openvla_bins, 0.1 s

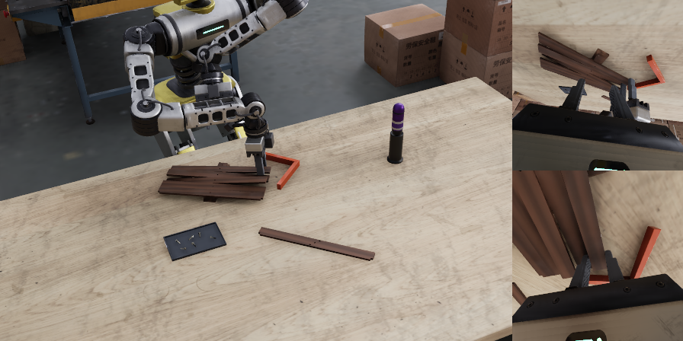R 16 -10 1885, 13 81 57, 19 -59 79, 28. L -116 -138 1915, 11 99 2, 99 -12 5, 46. Base. Camera 1139, -7 -81 -59

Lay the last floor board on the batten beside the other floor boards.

128 129 128 129 127 128 99 128 128 128 128 128 128 106 128 128 128
